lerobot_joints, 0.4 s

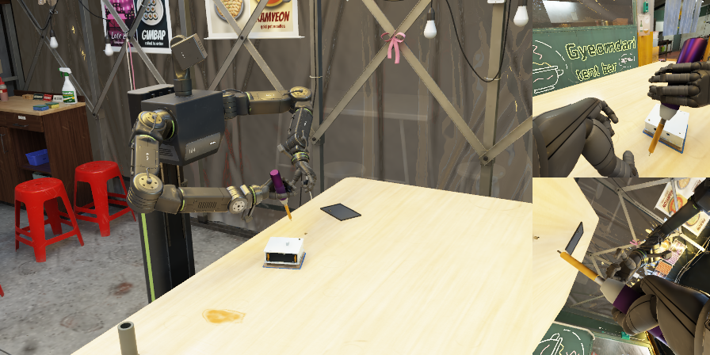R joints 53 50 -85 112 -101 -17 91, 518 -24 198, 90 40 -17, -33 89 32, 0, tips 13 38 101, 18 41 104, 5 38 101, -10 39 102, -22 38 90. L joints 91 53 -115 120 35 -26 100, 487 69 168, -6 -56 -83, -98 20 -7, 30, tips 12 -10 91, 13 -69 91, 6 -37 62, -8 -34 55, -18 -33 50. Torso joints 718. Base. Camera 1445 -1531 837, -54 78 -31, 83 55 -5
{"right_j1.pos": 53.5, "right_j2.pos": 49.7, "right_j3.pos": -85.4, "right_j4.pos": 111.7, "right_j5.pos": -100.7, "right_j6.pos": -17.2, "right_j7.pos": 90.9, "right_grip.pos": 0, "right_thumb_x.pos": 13.0, "right_thumb_y.pos": 37.8, "right_thumb_z.pos": 101.3, "right_index_x.pos": 17.9, "right_index_y.pos": 41.1, "right_index_z.pos": 103.8, "right_middle_x.pos": 4.6, "right_middle_y.pos": 37.6, "right_middle_z.pos": 100.7, "right_ring_x.pos": -10.5, "right_ring_y.pos": 38.8, "right_ring_z.pos": 102.1, "right_little_x.pos": -22.2, "right_little_y.pos": 38.1, "right_little_z.pos": 89.9, "left_j1.pos": 91.4, "left_j2.pos": 52.6, "left_j3.pos": -114.7, "left_j4.pos": 119.6, "left_j5.pos": 35.4, "left_j6.pos": -26.5, "left_j7.pos": 100.0, "left_grip.pos": 38, "left_thumb_x.pos": 12.3, "left_thumb_y.pos": -9.8, "left_thumb_z.pos": 91.2, "left_index_x.pos": 12.8, "left_index_y.pos": -68.8, "left_index_z.pos": 91.3, "left_middle_x.pos": 5.6, "left_middle_y.pos": -36.7, "left_middle_z.pos": 61.8, "left_ring_x.pos": -8.3, "left_ring_y.pos": -34.2, "left_ring_z.pos": 54.5, "left_little_x.pos": -18.2, "left_little_y.pos": -33.0, "left_little_z.pos": 49.8, "t1.pos": 718.0, "forward.pos": 0.0, "left.pos": 0.0, "turn_left.pos": 0.0}

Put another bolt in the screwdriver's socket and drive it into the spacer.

{"right_j1.pos": 62.4, "right_j2.pos": 57.7, "right_j3.pos": -84.3, "right_j4.pos": 117.8, "right_j5.pos": -100.1, "right_j6.pos": 3.9, "right_j7.pos": 88.3, "right_grip.pos": 1, "right_thumb_x.pos": 17.0, "right_thumb_y.pos": 62.3, "right_thumb_z.pos": 87.4, "right_index_x.pos": 14.9, "right_index_y.pos": 17.1, "right_index_z.pos": 87.8, "right_middle_x.pos": 4.1, "right_middle_y.pos": 35.5, "right_middle_z.pos": 99.7, "right_ring_x.pos": -10.5, "right_ring_y.pos": 38.8, "right_ring_z.pos": 102.1, "right_little_x.pos": -24.2, "right_little_y.pos": 37.1, "right_little_z.pos": 89.9, "left_j1.pos": 114.0, "left_j2.pos": 37.4, "left_j3.pos": -118.6, "left_j4.pos": 120.4, "left_j5.pos": 61.1, "left_j6.pos": -38.7, "left_j7.pos": 84.8, "left_grip.pos": 38, "left_thumb_x.pos": 12.2, "left_thumb_y.pos": -10.1, "left_thumb_z.pos": 91.6, "left_index_x.pos": 12.7, "left_index_y.pos": -68.5, "left_index_z.pos": 91.5, "left_middle_x.pos": 5.6, "left_middle_y.pos": -37.2, "left_middle_z.pos": 61.9, "left_ring_x.pos": -8.3, "left_ring_y.pos": -34.3, "left_ring_z.pos": 55.4, "left_little_x.pos": -18.1, "left_little_y.pos": -33.3, "left_little_z.pos": 49.4, "t1.pos": 720.4, "forward.pos": 0.0, "left.pos": 0.0, "turn_left.pos": 0.0}
